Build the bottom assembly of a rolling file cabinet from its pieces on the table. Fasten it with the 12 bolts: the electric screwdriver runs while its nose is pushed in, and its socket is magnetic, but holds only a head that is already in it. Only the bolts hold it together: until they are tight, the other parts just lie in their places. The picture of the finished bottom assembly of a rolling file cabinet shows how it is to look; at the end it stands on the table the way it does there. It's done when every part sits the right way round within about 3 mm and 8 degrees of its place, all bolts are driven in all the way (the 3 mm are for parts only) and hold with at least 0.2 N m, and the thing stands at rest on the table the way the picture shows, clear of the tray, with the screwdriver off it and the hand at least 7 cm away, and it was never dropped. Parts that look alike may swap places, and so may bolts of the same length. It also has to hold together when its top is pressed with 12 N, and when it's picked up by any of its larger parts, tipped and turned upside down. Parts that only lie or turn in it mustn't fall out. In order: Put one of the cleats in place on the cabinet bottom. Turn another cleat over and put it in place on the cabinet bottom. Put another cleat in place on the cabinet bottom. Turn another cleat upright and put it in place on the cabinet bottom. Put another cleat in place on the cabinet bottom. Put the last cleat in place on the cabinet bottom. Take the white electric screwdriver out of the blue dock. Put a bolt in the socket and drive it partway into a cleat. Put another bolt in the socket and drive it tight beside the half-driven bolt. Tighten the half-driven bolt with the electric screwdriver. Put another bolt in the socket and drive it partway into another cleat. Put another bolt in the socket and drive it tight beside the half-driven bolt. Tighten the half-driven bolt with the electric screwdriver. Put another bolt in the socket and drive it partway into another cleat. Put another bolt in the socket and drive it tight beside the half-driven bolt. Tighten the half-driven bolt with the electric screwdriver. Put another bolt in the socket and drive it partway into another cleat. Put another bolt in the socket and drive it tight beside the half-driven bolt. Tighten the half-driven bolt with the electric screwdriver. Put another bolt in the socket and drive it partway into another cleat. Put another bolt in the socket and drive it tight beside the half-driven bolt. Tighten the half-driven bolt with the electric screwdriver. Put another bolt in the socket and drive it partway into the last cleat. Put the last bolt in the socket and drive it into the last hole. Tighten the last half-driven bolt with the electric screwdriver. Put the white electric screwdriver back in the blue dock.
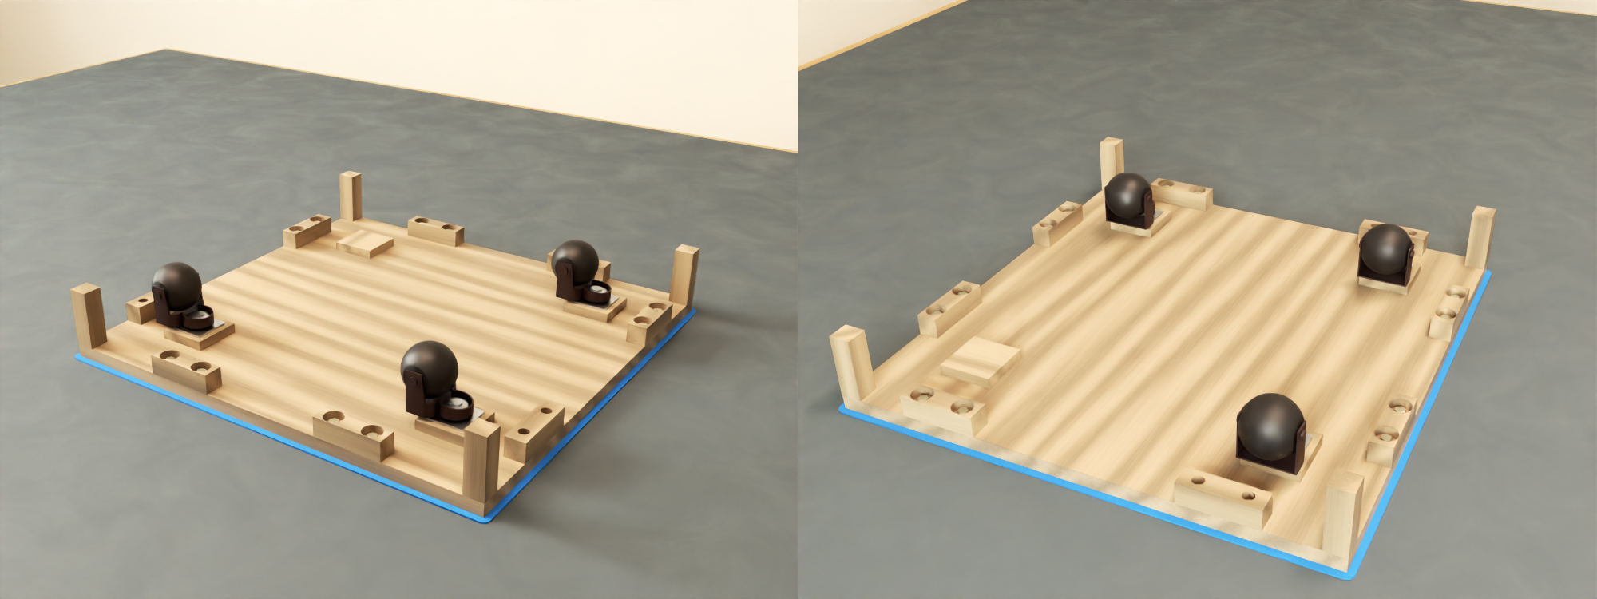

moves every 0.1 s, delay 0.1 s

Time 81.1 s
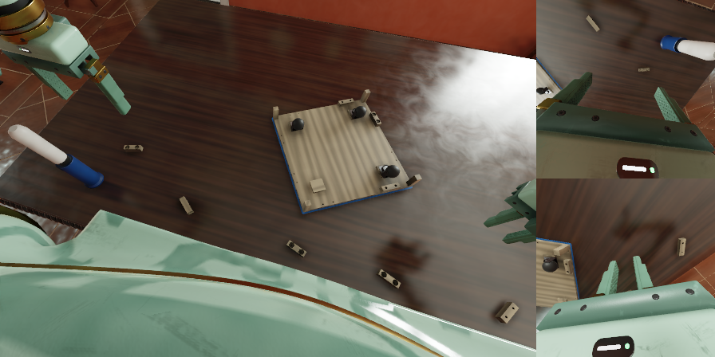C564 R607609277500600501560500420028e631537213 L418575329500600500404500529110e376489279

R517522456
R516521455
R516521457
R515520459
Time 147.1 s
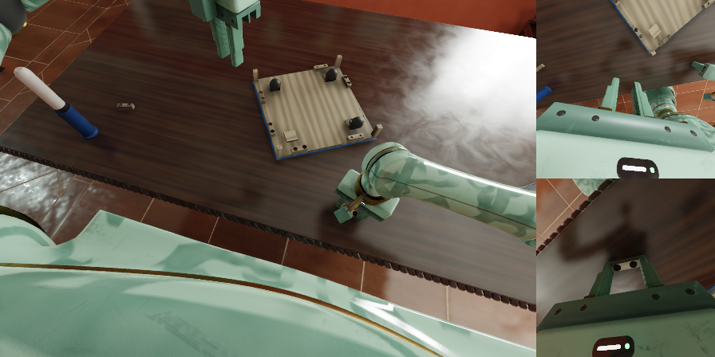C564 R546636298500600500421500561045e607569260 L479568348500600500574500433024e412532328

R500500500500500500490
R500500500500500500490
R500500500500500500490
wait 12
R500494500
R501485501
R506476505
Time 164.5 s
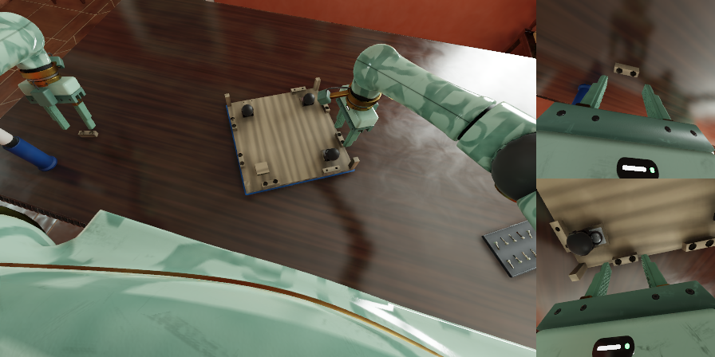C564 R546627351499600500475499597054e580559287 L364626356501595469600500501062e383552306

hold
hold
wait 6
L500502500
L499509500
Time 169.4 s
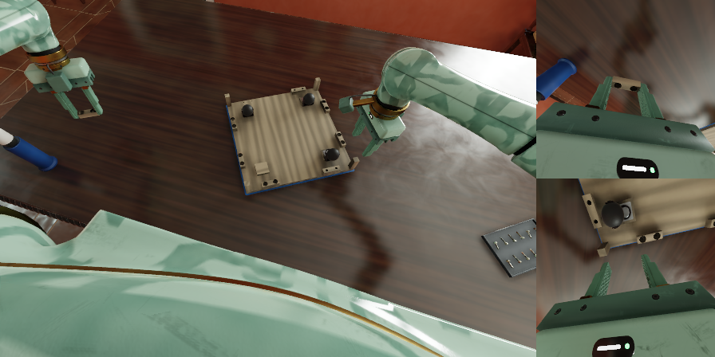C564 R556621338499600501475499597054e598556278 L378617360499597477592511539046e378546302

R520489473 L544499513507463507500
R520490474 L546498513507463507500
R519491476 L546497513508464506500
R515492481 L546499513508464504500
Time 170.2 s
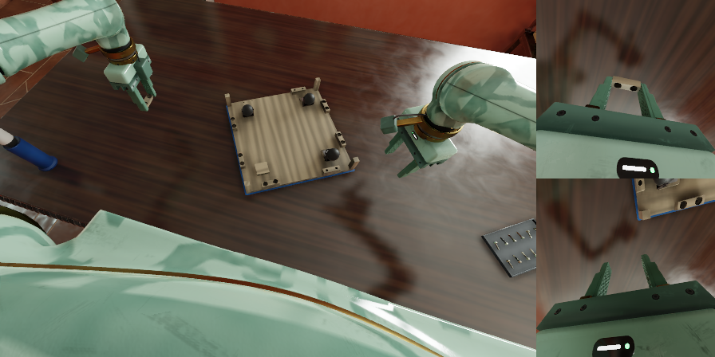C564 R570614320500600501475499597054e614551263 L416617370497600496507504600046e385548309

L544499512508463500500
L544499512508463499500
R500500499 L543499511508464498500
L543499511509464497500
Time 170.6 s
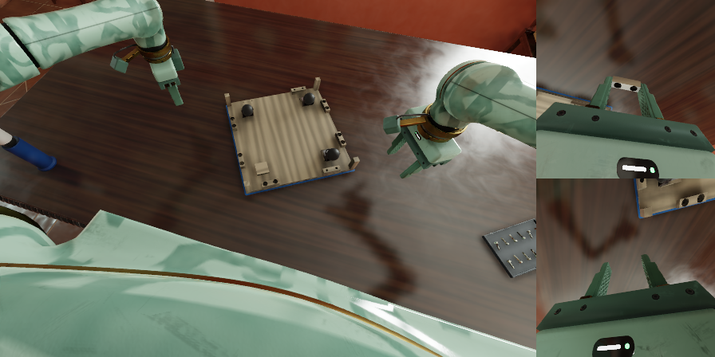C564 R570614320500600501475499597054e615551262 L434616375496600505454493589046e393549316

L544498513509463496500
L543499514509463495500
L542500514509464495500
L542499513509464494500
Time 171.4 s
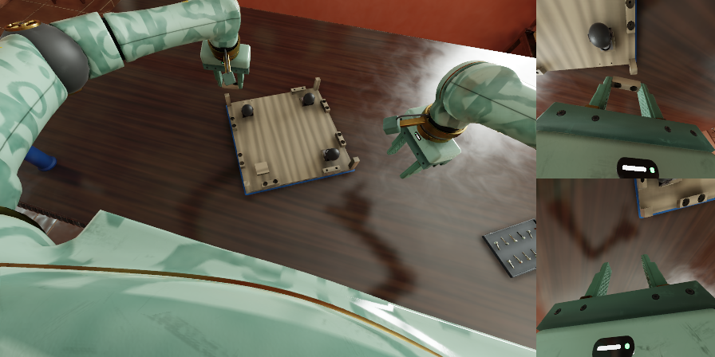C564 R570614320500600501475499597054e615551262 L471616386493597525400493500046e419552327

L516509504504486496500
L506506501
hold
L500500499500500500500
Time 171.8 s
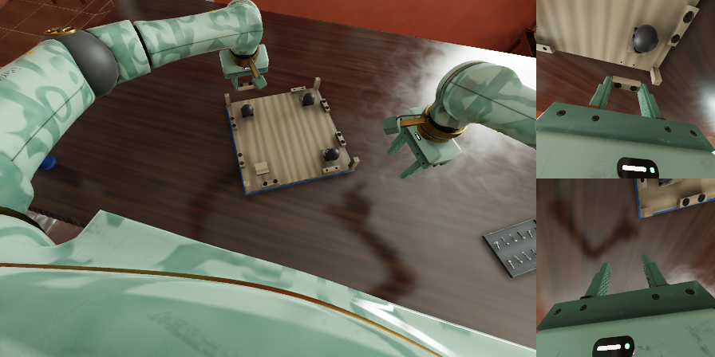C564 R570614320500600501475499597054e615551262 L479620388493595530403500476046e427555327

L500500499
hold
hold
hold
hold
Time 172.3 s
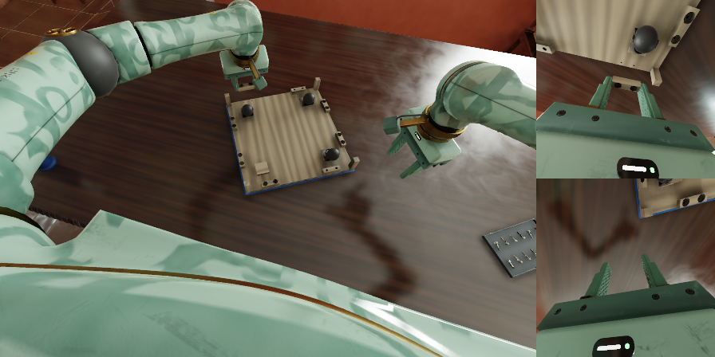C564 R570614320500600501475499597054e615551262 L479620388493595530403500476046e427555327

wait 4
L501505500
L502513499
L502520498
L500523499
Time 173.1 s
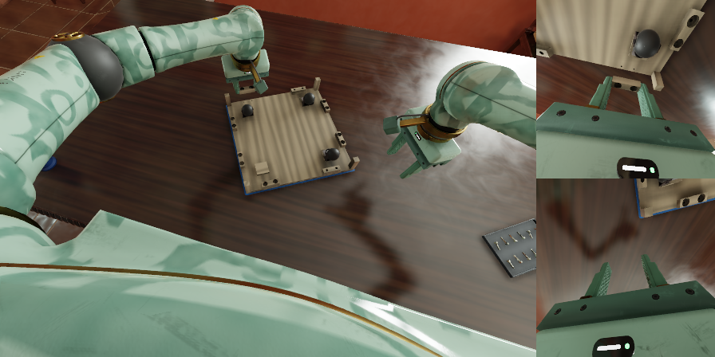C564 R570614320500600501475499597054e615551262 L479624388493595529403500476046e428556327

L500521498
L500514499e504503498
L500509500
L500505501
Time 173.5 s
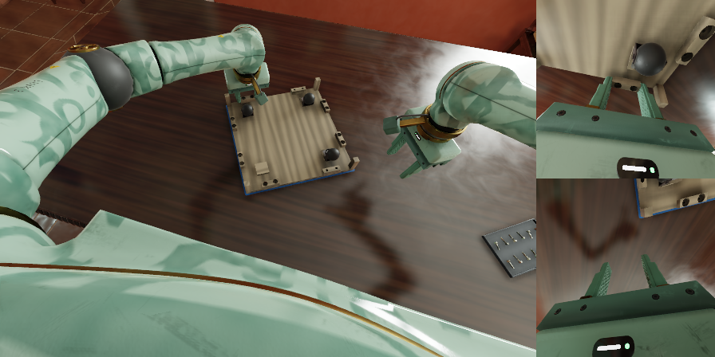C564 R570614320500600501475499597054e615551262 L479632388493595530403500476046e430560326

L500503501
L500500501
hold
hold
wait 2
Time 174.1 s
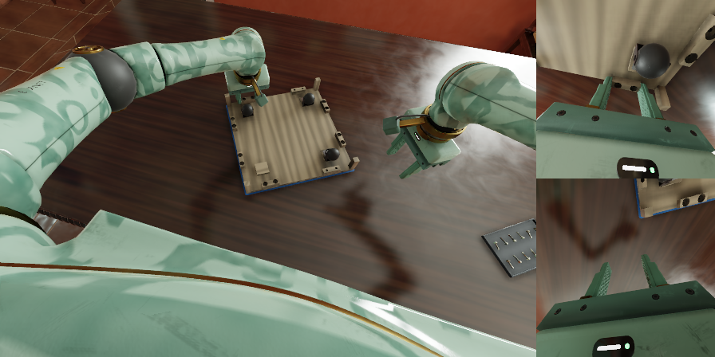C564 R570614320500600501475499597054e615551262 L479633388493595530403500476046e431560326

L499500499
hold
L499501499
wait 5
L499500499
L498500500
hold
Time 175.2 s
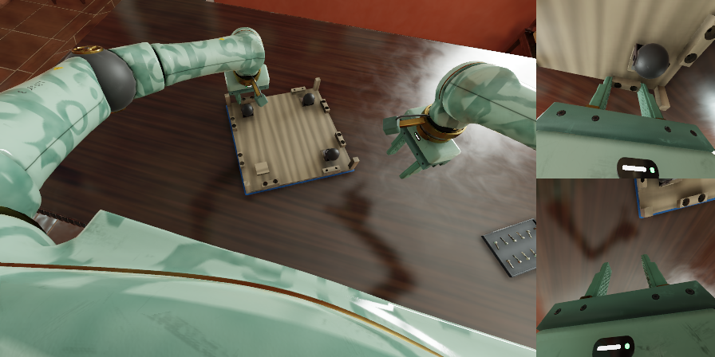C564 R570614320500600501475499597054e615551262 L479633388493595530403500476046e431560326

hold
hold
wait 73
L500500500500500500514
L500500500500500500508
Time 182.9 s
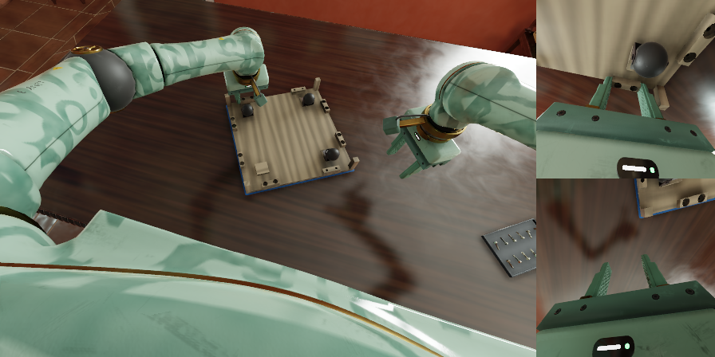C564 R570614320500600501475499597054e615551262 L479633388493595530403500476046e431560326

hold
L500499499
L500494499
L499486500
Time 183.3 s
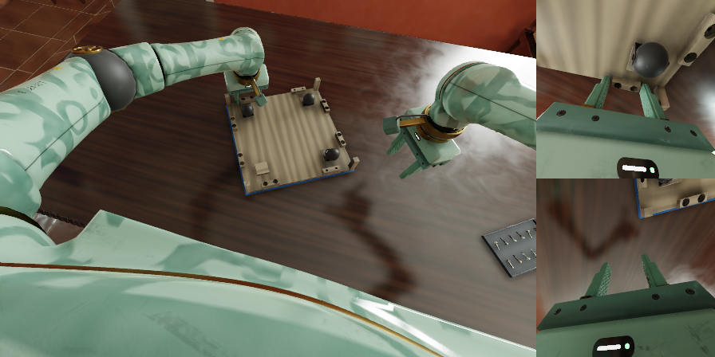C564 R570614320500600501475499597054e615551262 L479633388493595529403500476054e431560326

L499474500
L498464499500501500500
L492457498500501500510
L481455497500502500500
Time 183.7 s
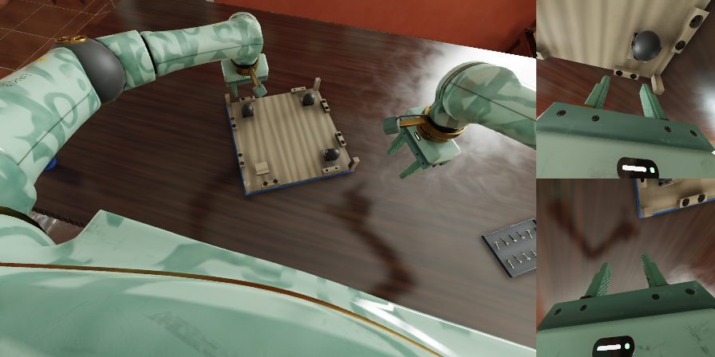C564 R570614320500600501475499597054e615551262 L479623388493595530403500477054e427556327

L469459496499503500500
L459468496499504500500
L453478495499504500500
L450485495499504500500
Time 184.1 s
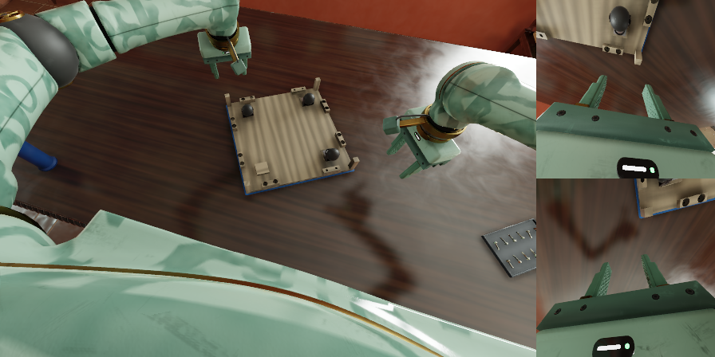C564 R570614320500600501475499597054e615551262 L467607387495595530402501481064e413549326

L449489494499505501500
L448490495499505501500e461489481
L449490495499505500500
L450489495499505500500
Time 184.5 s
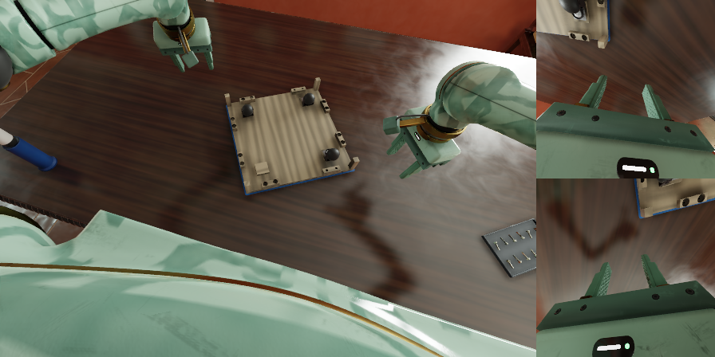C564 R570614320500600501475499597054e615551262 L446601385496595530401500488064e395545319

L450487492500505500500
L450486489500505500500
L452486487500504500500
L453488485499505500500
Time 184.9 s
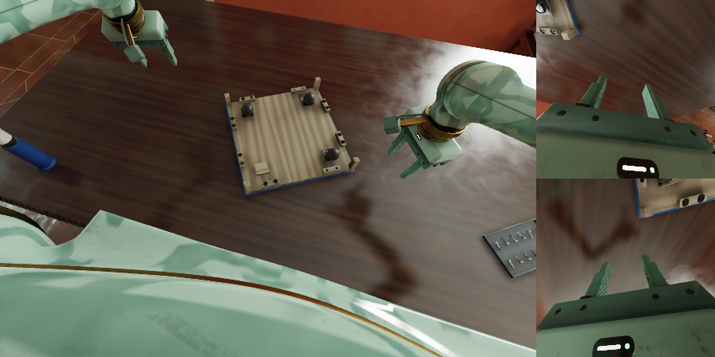C564 R570613320500600501475499597054e615551262 L424596382499595530400500496064e381540308

L454489483499505500500
L455490482500505500500
L456489481500505500500
L457488479500505500500
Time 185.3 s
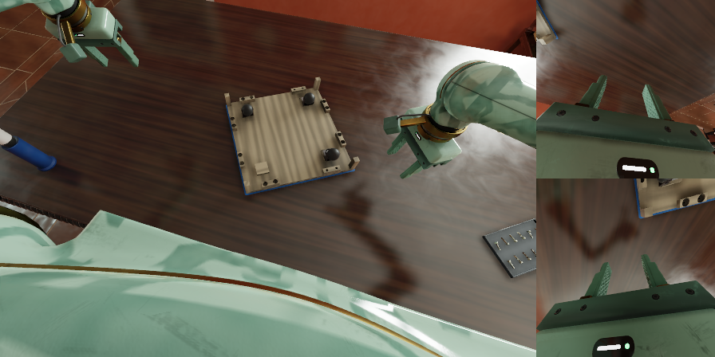C564 R570614320500600501475499597054e615551262 L405591375502595530400501503064e370535294

L457487477500505500500
L457487475500505500500
L458488474499505500500
L459487473500505500500
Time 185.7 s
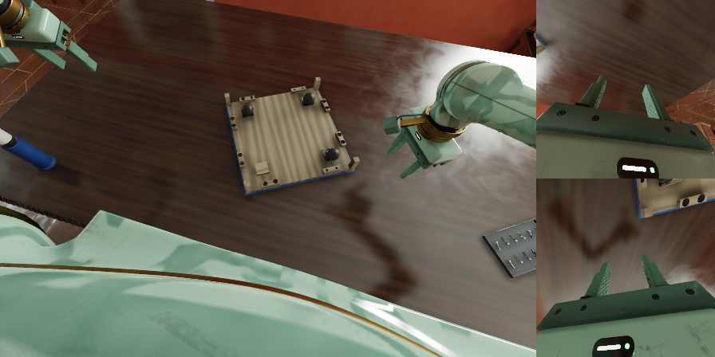C564 R570614320500600501475499597054e615551262 L386586365504595530401501511064e363529280

L459487471500504501500
L460488468500504500500
L461489468500505500500e496493467
L461488471500505500500
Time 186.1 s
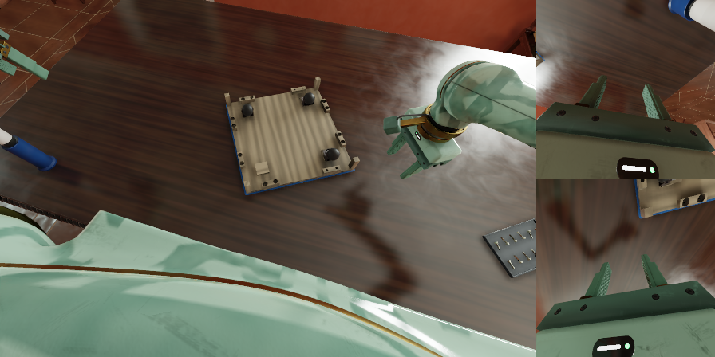C564 R570614320500600501475499597054e615551262 L369581353506595530402500518064e360523265

L461488472500505500500
L462488472500505500500
L467488474500504500500
L475490479500503500500
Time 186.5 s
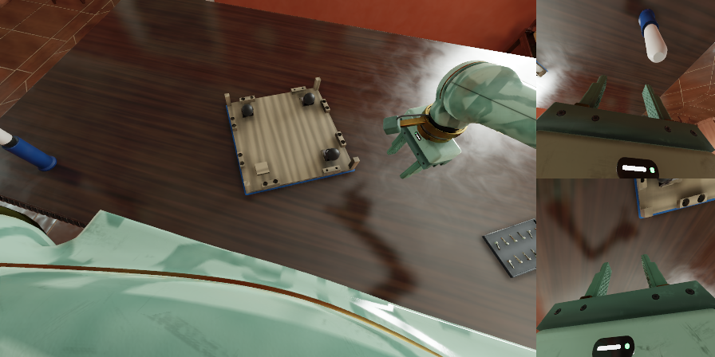C564 R570614320500600501475499597054e615551262 L353576341508595530403500525064e359521253

L483494485e500502491
L490498491499501501500
L495499496
hold
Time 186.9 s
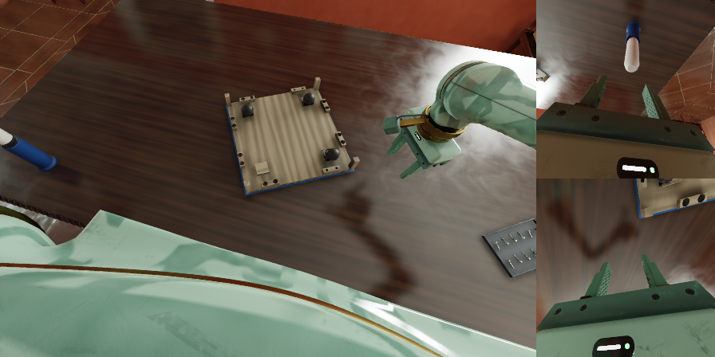C564 R570614320500600501475499597054e615551262 L345573334509595530404500529064e360521248

hold
hold
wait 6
L500502500
L499509500
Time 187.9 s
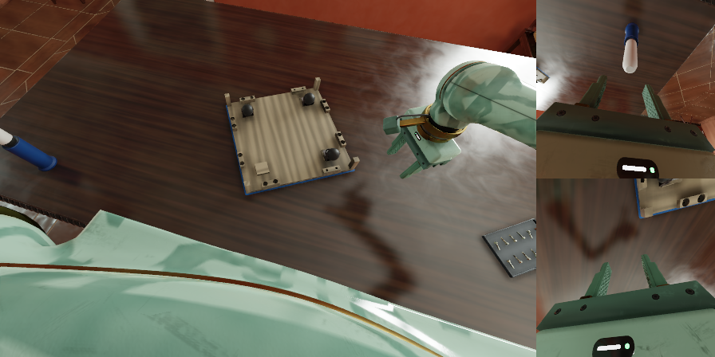C564 R570614320500600501475499597054e615551262 L344573334509595529404500529064e360521248

L499516500
L498524501
L498528501
L499530500
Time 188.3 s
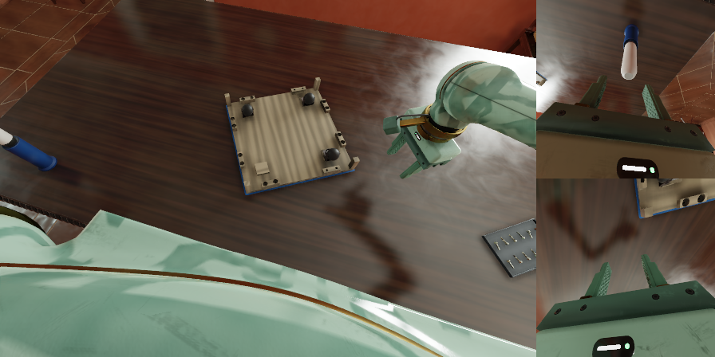C564 R570614320500600501475499597054e615551262 L344580335509595529404500529064e359522249

L500529499
L500528499
L500526500e499508503
L500520499
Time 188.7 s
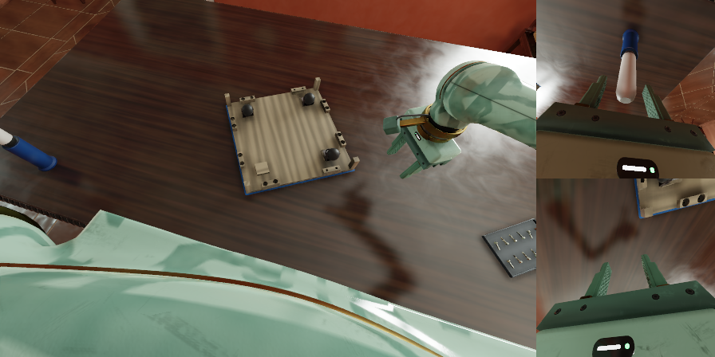C564 R570614320500600501475499597054e615551262 L343592335509595529404500529064e359525251

L500513498
hold
hold
L501499500500500500460
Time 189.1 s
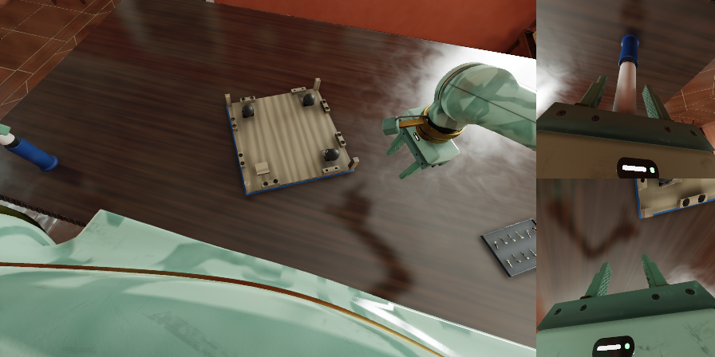C564 R570615320500600501475499597054e615551262 L343600335509595529404500529064e359527252

L500499499500500500460
L500499499500500500460
L500500499500500500469
L501500499
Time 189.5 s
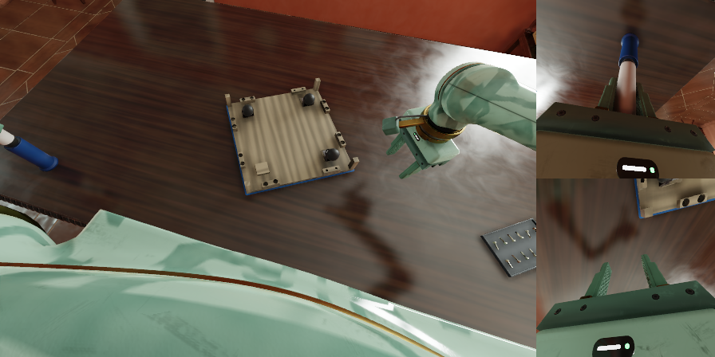C564 R570615320500600501475499597054e615551262 L343599335508595529404500529030e359527252

L501500499500500499500
hold
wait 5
L501497500
L501489500
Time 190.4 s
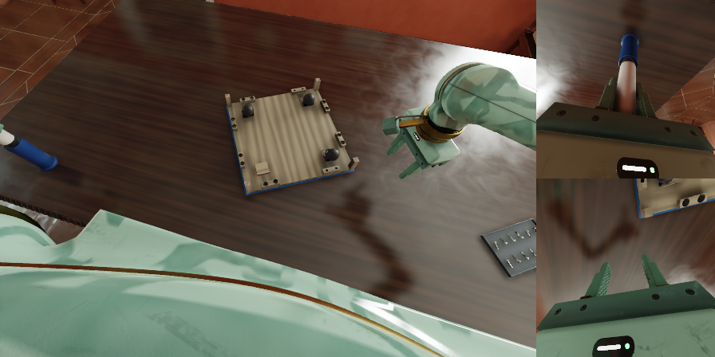C564 R570615320500600501475499597054e615551262 L343599335509595530404500529030e359527251

L501477501
L500464500
L500457500
L500454499
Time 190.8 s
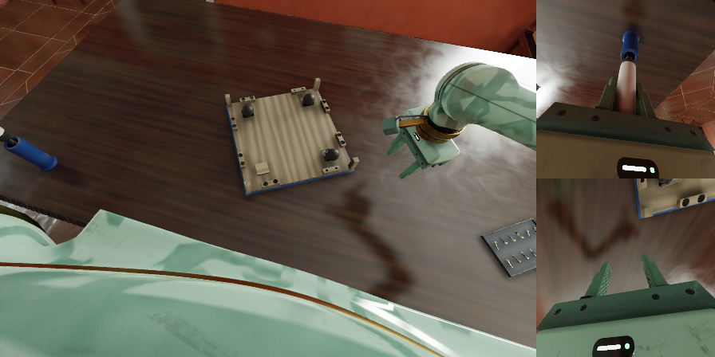C564 R570615320500600501475499597054e615551262 L344591335509595529404500529030e359525250

L500455499e501494497
L499458498
L499464498
L500474499
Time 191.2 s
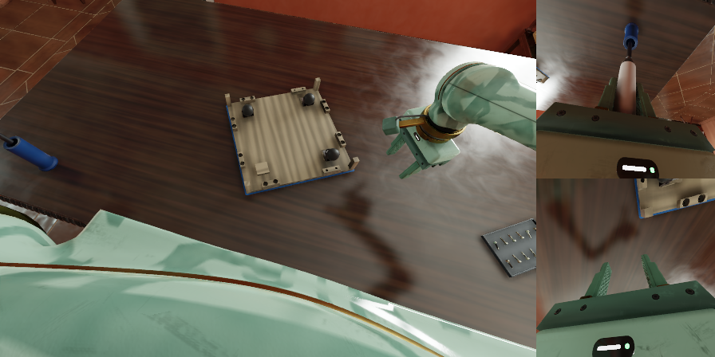C564 R570614320500600501475499597054e615551262 L343572334509595529404500529030e360522249

L501484501
hold
hold
hold
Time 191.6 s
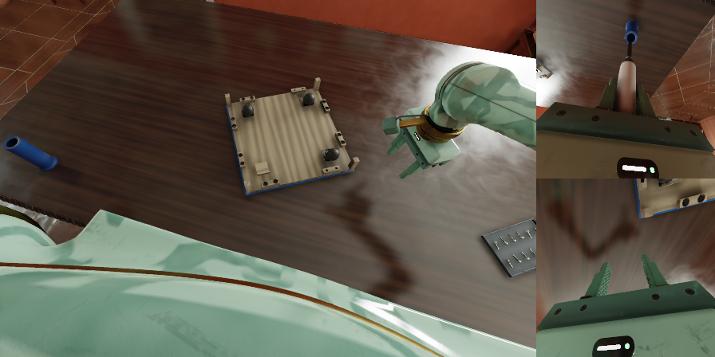C564 R570614320500600501475499597054e615551262 L344565335509595529404500529030e360520249

hold
hold
B500498500
B500491500
B500482500
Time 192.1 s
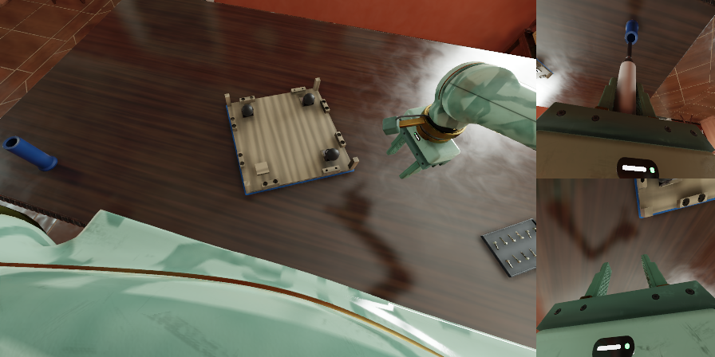C564 R570614320500600501475499597054e615551262 L344565335509595529404501529030e360520249

B500471500
B500462500
B500454501
B500447501
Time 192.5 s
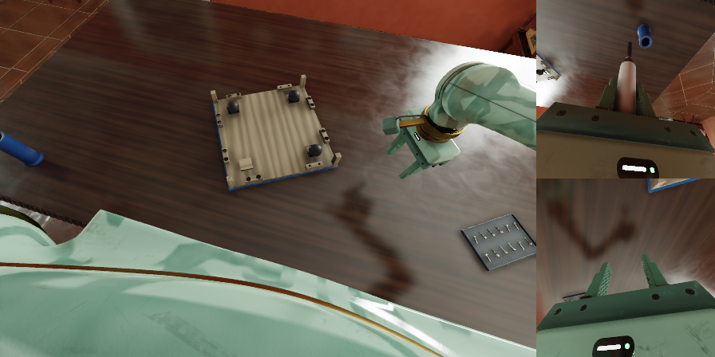C564 R570614320500600501475499597054e613551263 L344565335509595529404500529030e358520250

B501442500
B501439500
B500437500
B500438501
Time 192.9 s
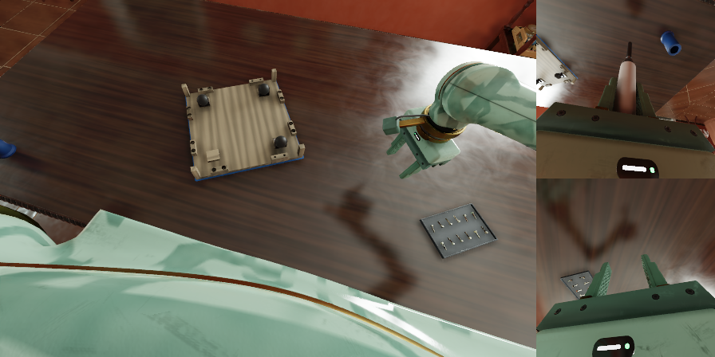C564 R570614320500600501475499597054e611551263 L344565335509595529404500529030e356520250

B500441501
B500446500
B500452500
B500459500
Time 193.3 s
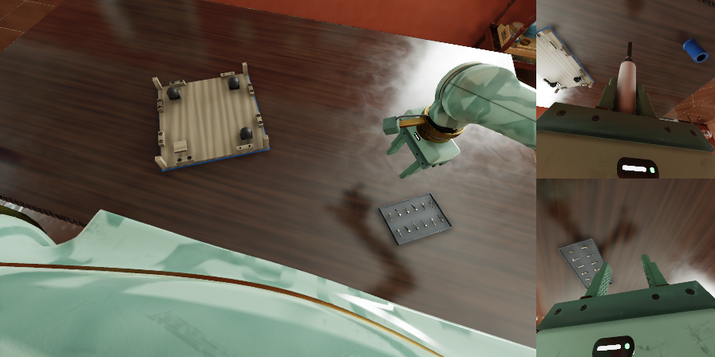C564 R570614320500600501475499597054e612551263 L343565335509595529404500529030e357520250

B500468500
B500479500
B500489500
hold
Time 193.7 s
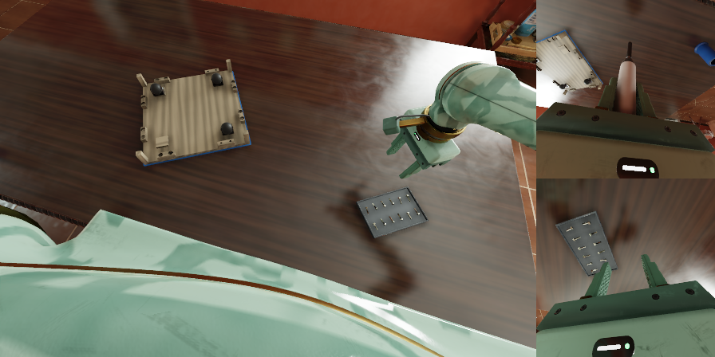C564 R570614320500600501475499597054e614551263 L343565335509595529404500529030e359520249

hold
hold
L501498499
hold
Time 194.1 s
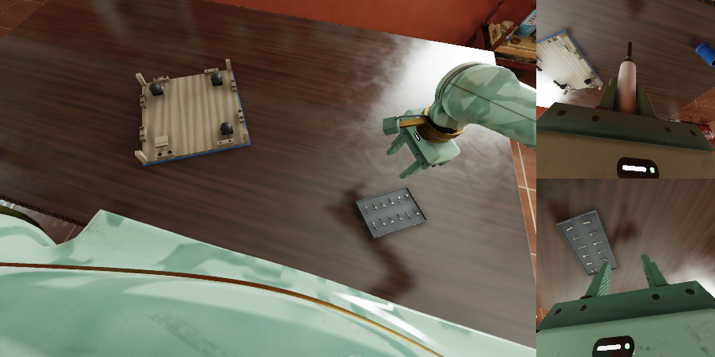C564 R570614320500600501475499597054e615551262 L344565335509595529404500529030e360520249

hold
hold
hold
hold
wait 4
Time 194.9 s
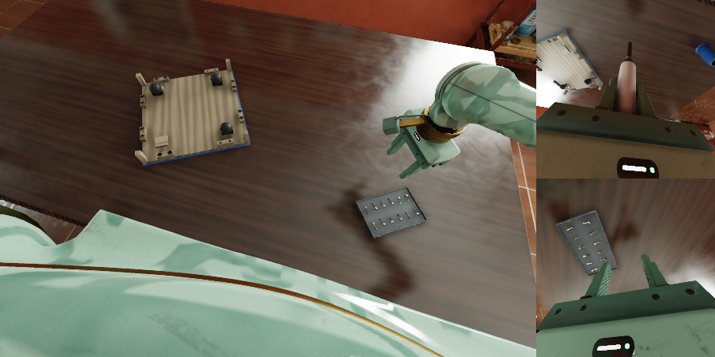C564 R570614320500600501475499597054e615551262 L344565334509595529404500529030e360520249

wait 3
R501501498500496500500 L505499501
R501502495500492500500 L511499504
R502504492500485500500 L522498507
R504506490500479500500 L533498511
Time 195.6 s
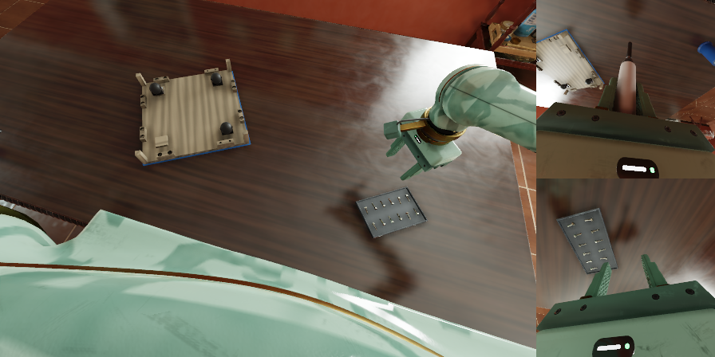C564 R571615319500600501467499595054e615551262 L347565336509595529404500529030e360520249

R505509487500474500500 L541497514
R505510485500471500500 L545497516
R504510484500470500500 L547498516e500502515
R503509485500470500500 L546498515
